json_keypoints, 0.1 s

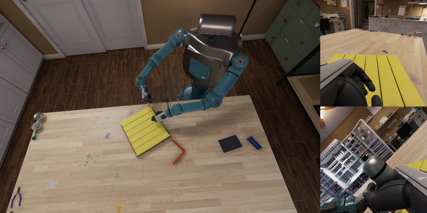R 595 -108 204, -21 98 -4, 98 20 -5, 0, tips 35 64 102, 20 38 68, 6 37 67. L 661 -71 95, -4 -68 -73, -100 4 2, 3, tips 18 -34 107, 18 -60 108, 7 -44 74. Base. Camera 955 301 1157, -32 -32 -89, -62 78 -6
{"right": {"points": [619.8, -225.8, 208.4, 585.3, -110.5, 204.1, 604.8, -106.4, 203.0], "thumb": [34.8, 64.1, 102.3], "index": [20.0, 37.8, 67.9], "middle": [5.8, 37.3, 67.1]}, "left": {"points": [666.0, 10.6, 183.2, 649.1, -70.3, 95.4, 672.4, -71.3, 94.9], "thumb": [17.6, -33.6, 106.8], "index": [18.1, -60.1, 107.8], "middle": [6.7, -43.7, 74.4]}, "base": [0.0, 0.0, 0.000]}

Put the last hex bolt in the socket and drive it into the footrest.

{"right": {"points": [619.0, -226.2, 201.3, 584.3, -110.9, 198.4, 603.9, -106.8, 197.2], "thumb": [34.7, 65.8, 101.9], "index": [21.0, 44.8, 57.9], "middle": [5.6, 46.7, 57.1]}, "left": {"points": [665.8, 11.4, 183.0, 649.2, -69.5, 95.2, 671.9, -70.5, 94.7], "thumb": [17.6, -33.7, 106.8], "index": [17.9, -59.8, 107.6], "middle": [6.6, -43.2, 74.0]}}
